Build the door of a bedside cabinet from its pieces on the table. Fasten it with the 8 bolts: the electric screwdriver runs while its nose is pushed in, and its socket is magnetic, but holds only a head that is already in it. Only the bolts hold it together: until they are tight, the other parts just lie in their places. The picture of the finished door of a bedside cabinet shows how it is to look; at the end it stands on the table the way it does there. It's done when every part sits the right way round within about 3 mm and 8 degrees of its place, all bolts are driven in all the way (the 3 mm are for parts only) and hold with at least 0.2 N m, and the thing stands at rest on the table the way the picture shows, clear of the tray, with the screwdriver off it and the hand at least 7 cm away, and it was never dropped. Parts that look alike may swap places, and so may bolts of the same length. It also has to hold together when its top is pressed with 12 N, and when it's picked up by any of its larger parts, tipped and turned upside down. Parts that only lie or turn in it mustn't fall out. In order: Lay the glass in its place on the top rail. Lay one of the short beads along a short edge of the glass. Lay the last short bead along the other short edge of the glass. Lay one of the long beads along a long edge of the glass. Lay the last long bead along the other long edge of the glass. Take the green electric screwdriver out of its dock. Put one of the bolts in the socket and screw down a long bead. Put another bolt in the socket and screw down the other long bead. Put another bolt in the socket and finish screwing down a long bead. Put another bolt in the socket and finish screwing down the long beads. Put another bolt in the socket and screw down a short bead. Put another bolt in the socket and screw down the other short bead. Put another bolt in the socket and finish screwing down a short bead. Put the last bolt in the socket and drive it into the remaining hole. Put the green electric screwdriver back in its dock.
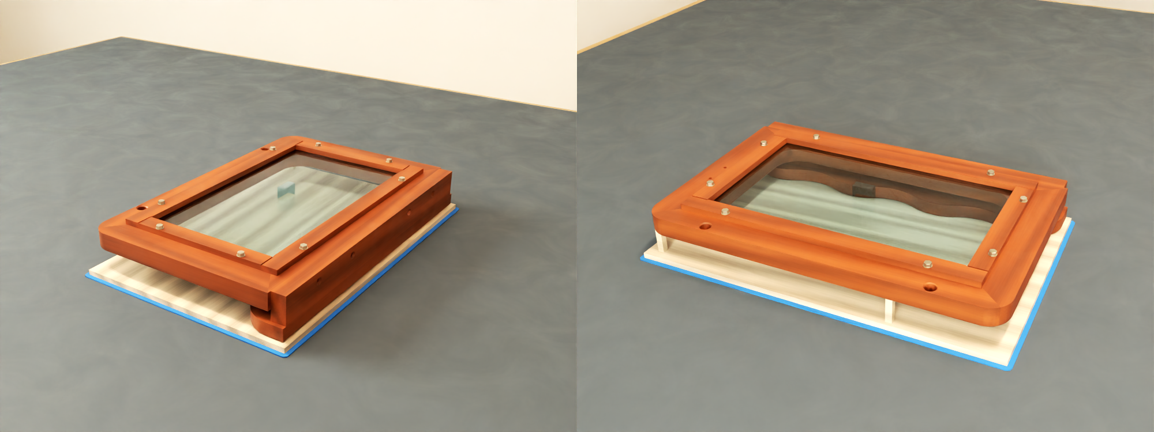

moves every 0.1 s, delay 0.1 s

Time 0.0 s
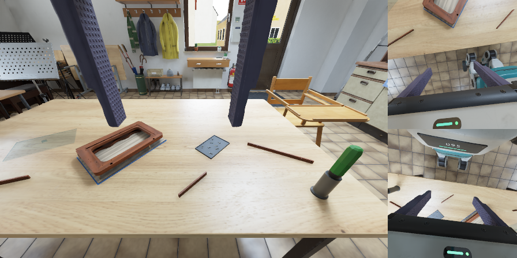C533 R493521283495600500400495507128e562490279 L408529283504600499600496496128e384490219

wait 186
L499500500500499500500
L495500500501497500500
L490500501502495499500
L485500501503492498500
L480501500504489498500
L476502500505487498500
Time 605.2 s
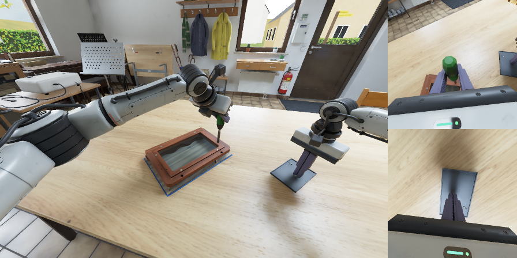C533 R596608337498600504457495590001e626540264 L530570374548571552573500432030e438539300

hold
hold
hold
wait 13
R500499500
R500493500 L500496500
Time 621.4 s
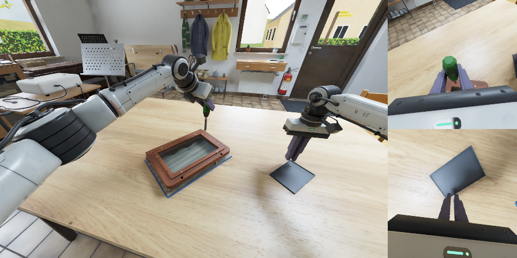C533 R598604351495600501403495525010e615541278 L517566392548571551573500431029e442538300

hold
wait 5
L500501499
L499503499
R500500500500500499500 L499505499
L500505499
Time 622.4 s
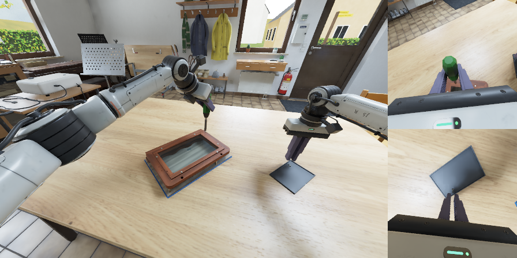C533 R598604351495600501403495525010e615541278 L517567392548571551573500432029e441539300

L500504499
L500503500
L500502500
hold
L500500499
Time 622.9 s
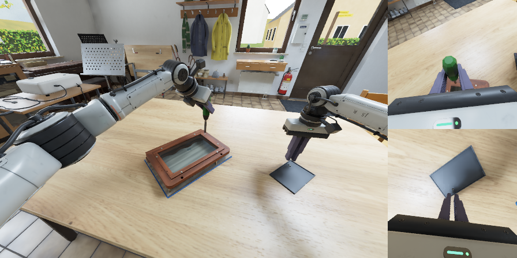C533 R598604351495600501403495525010e615541278 L517569392548571551573500431029e441540300

hold
L500500500
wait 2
L500499500
hold
L500500499
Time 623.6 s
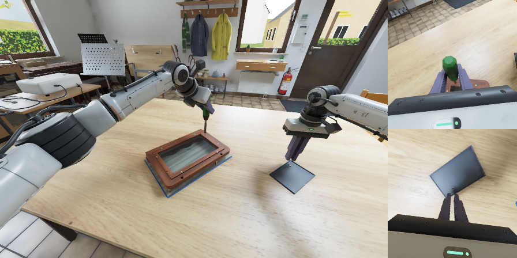C533 R598604351495600501403495525010e615541278 L517570392548571551573500431029e441541300

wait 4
L500499500
hold
L500499500
hold
L500500499
hold
L500500500
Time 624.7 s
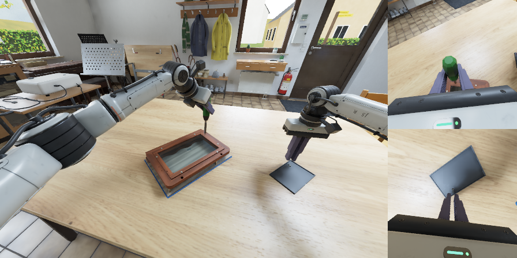C533 R598604351495600501403495525010e615541278 L517570392548571551573500432029e440541300

L500500500
L500500500
L500501500
L499501500
L500501500
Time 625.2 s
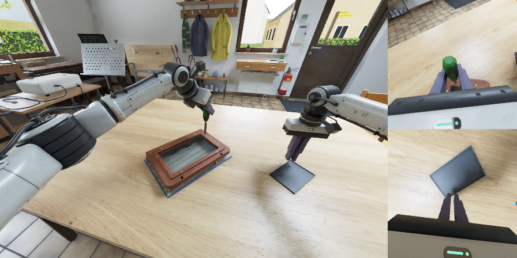C533 R598604351495600501403495525010e615541278 L517571392548571551573500431029e440542300

L500501500
L500501499
L500501499
L499502500
L499503500
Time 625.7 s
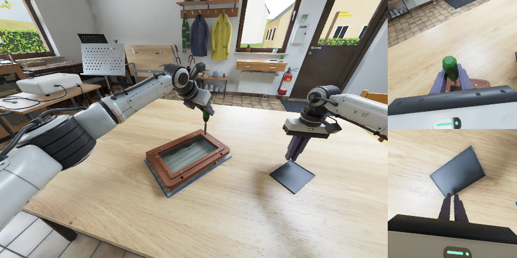C533 R598604351495600501403495525010e615541278 L517572392548571552573500431029e440542300

L499504500
L500505500
L500505500
L500499500
hold
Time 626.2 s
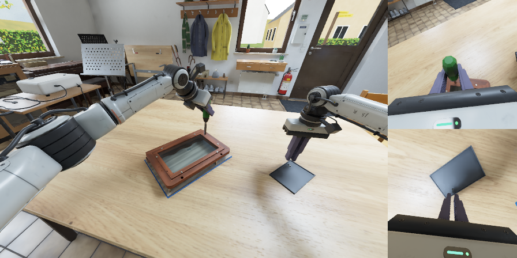C533 R598604351495600501403495525010e615541278 L517572392548571552573500431029e440542300

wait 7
L500501500
L500502500
L500503500
L500504500
L500505500
L500506500
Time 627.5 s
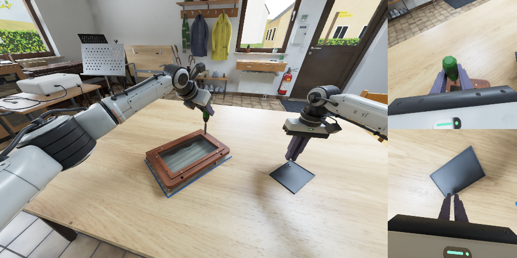C533 R598604351495600501403495525010e615541278 L517572392548571552573500431029e440542300

L500506500
L500506500
hold
L500506500
hold
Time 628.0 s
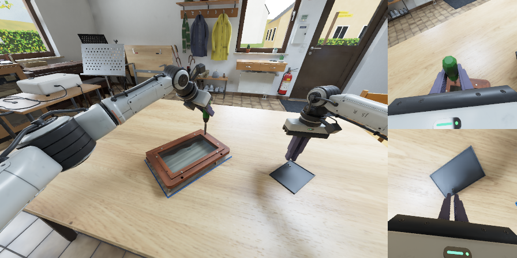C533 R598604351495600501403495525010e615541278 L517572392548571552573501431029e440543300

hold
L500506500
hold
L500506500
hold
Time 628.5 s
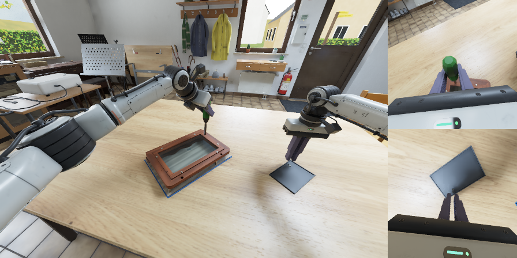C533 R598604351495600501403495525010e615541278 L517573392548571552573501431029e440543300

L500506500
hold
L500507500
hold
hold
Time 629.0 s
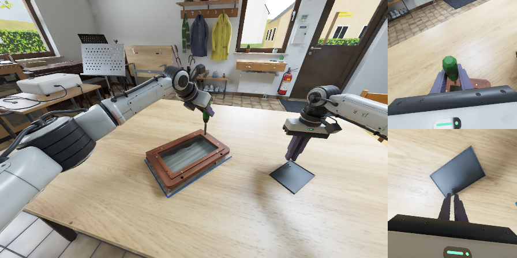C533 R598604351495600501403495525010e615541278 L517573392548571552573501431029e440543300

hold
hold
hold
L500507501
hold
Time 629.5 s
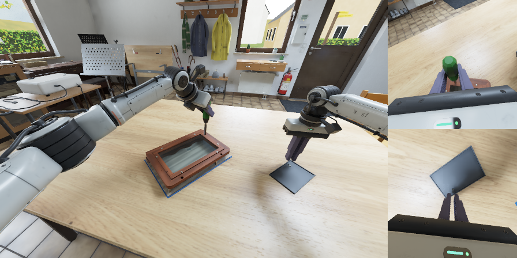C533 R598604351495600501403495525010e615541278 L517573392548571552573501431029e440543300

L500506500499500500500
L500506500
hold
L500507500
hold
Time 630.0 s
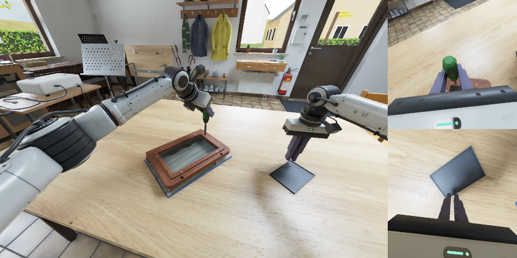C533 R598604351495600501403495525010e615541278 L517573392548571552573500431029e440543300

hold
hold
hold
hold
hold
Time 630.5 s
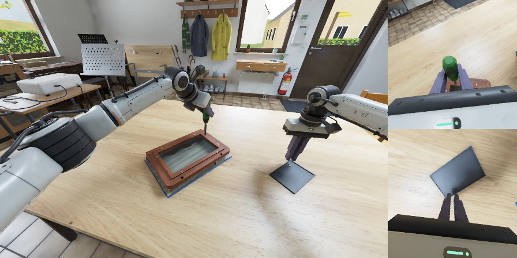C533 R598604351495600501403495525010e615541278 L517574392548571552573500431029e440543300

L500507500
hold
hold
hold
hold
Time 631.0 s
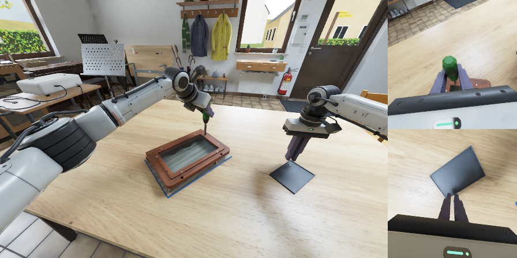C533 R598604351495600501403495525010e615541278 L517574392548571552573500431029e440543300

hold
L500505500
L500503500
L500501500
L500500500
L500500500
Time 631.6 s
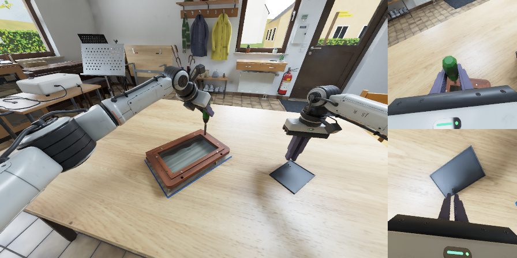C533 R598604351495600501403495525010e615541278 L517573392548571552573500431029e440543300

hold
hold
hold
hold
hold
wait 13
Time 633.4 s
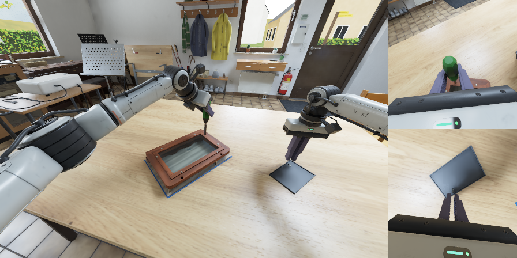C533 R598604351495600501403495525010e615541278 L517573392548571551573500431029e440543300

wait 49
R500501499500499500497
R499502497500496500505
R498502496500493500500
R498502496500492500500
R499503496500493500497
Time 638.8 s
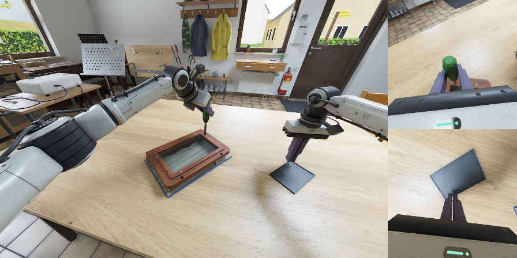C533 R597605349496600500401496516004e616541277 L517573392548571551573500431029e440543300

R499503496500493500500
R498503495500492500497
R498503496500494500505
R500504498500498500505
R500505500500500500490
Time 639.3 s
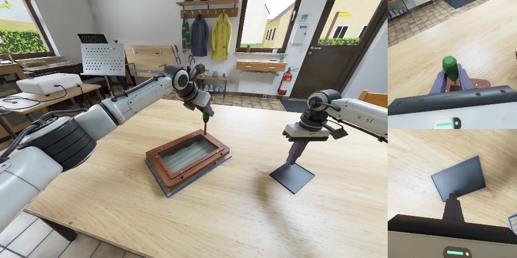C533 R597607346496600500400496505000e618542275 L517573392548571551573500431029e440543300

R500504500
R500503500
R500503500
R500503500
R500503500
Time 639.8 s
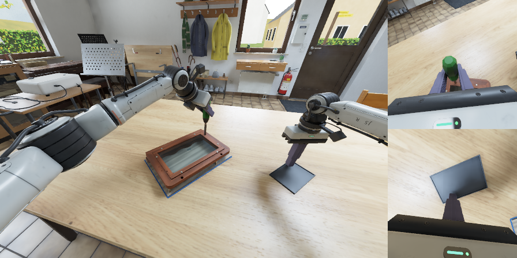C533 R597609346496600500400496505000e618543275 L517573392548571551573500431029e440543300

R500503500
R500505500
R500506500
R500500500 L500500500500500500500
hold
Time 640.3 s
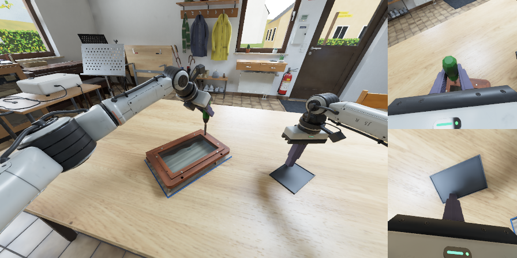C533 R597609346496600500400496505000e618543275 L517573392548571552573500431029e440543300

hold
hold
hold
hold
R500501500
R501502498
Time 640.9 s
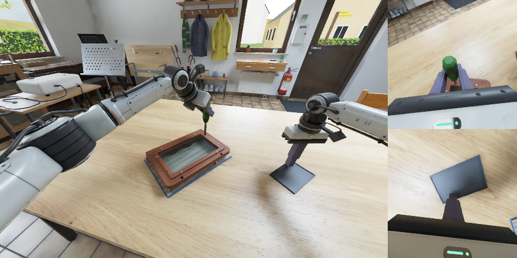C533 R597609346496600500400496505000e618543275 L517573392549571552573500431029e440543300

R502502496
R504502494
R505502491
R506502489
R506502490
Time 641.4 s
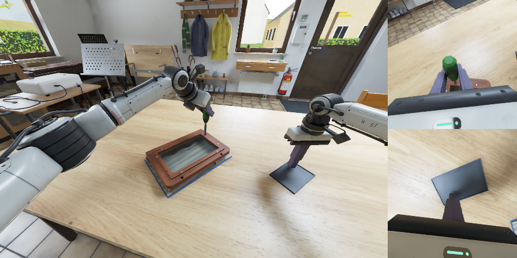C533 R598609343496600501400496505000e621543272 L517573392549571552573500431029e440543300

R506502491
R504500493
R502497497
R500493503499500500514
R498489509499500500510
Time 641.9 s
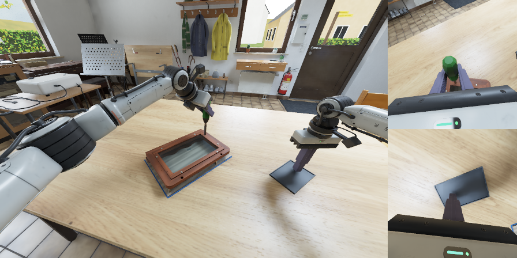C533 R600608340496600500400496506000e622542270 L517573392548571552573500431029e440543300

R497490512
R498495511
R499498507
hold
R500500501
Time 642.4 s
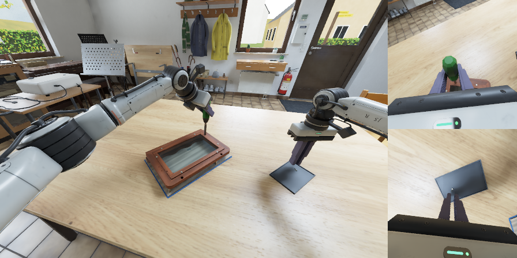C533 R599605345496600499400496505010e619541274 L517573392548571552573500431029e440543300

hold
hold
hold
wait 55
R501501499500503500500
R502503497500508500500
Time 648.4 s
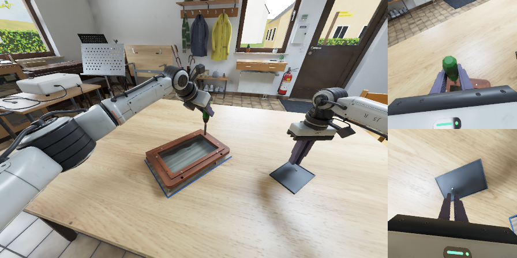C533 R600605345496600500400496507010e619541274 L517573392548571552573500431029e440543300

R503504496500511500500
R503504496500512500500
R502503497500512500500
R502504498500509500500
R501505499
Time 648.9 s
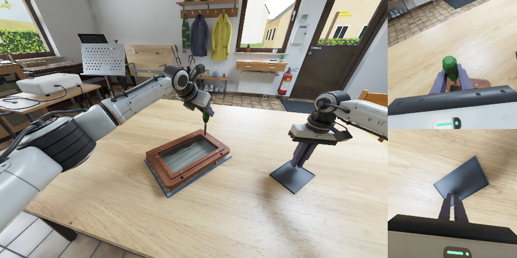C533 R601607344496600500404496528010e620542272 L517573392548571552573500431029e440543300

R500506500
R500506500
R500505500
R500504500
R500503500
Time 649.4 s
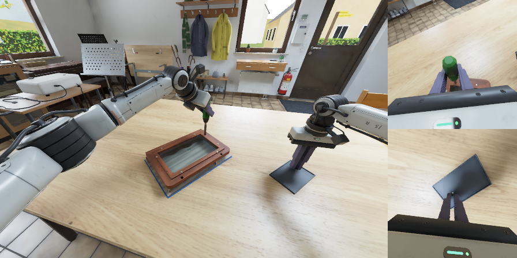C533 R601610344496600500404496528010e620543272 L517573392548571552573500431029e440543300

R500503500
R500503500
R500503500
R500500500
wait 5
R500500500500500500497
hold
hold
R500500500501500500505
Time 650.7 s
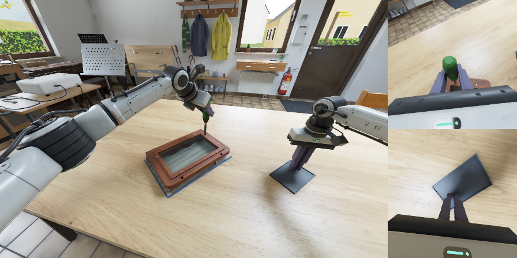C533 R601611344496600500404496528010e620544272 L517573392548571552573500431029e440543300

R500500500500500500497
hold
R500500500500500501497
hold
hold
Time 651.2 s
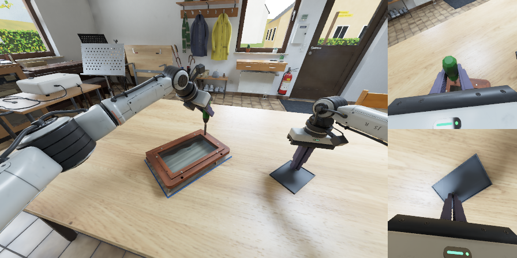C533 R601611344495600501404495528002e621544272 L517573392548571552573500431029e440543300

hold
hold
R500500500500500500505
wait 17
L500499500
R500494500 L500497500
R500487500 L500493500
